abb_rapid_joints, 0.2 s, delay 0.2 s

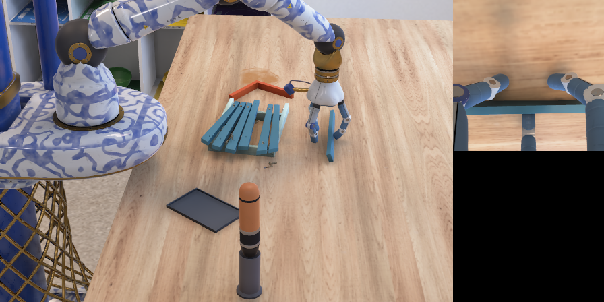R joints -10 63 20 69 -23 52 -22, 602 210 20, 0 0 -100, 56 83 -1, 54, tips 0 -35 146, 30 17 147, -30 18 147. Torso joints 521. Base. Camera 485 -1508 903, -6 87 -48, 100 7 0
MoveAbsJ [-10.1,62.7,20.0,69.3,-22.8,52.1,-21.6], vmax, fine, tool0;
g_MoveTo 54.1;
Set_thumb [0.0,-35.2,146.2];
Set_index [30.2,17.2,146.7];
Set_middle [-30.4,17.6,146.5];
Set_torso [520.8];
Set_base [0.0,0.0,0.0];

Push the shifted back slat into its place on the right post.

MoveAbsJ [-10.1,60.6,20.0,72.7,-22.7,50.9,-20.7], vmax, fine, tool0;
Set_thumb [0.0,-35.3,146.2];
Set_index [30.8,17.2,146.6];
Set_middle [-30.0,17.6,146.4];
Set_base [0.1,-0.1,0.0];
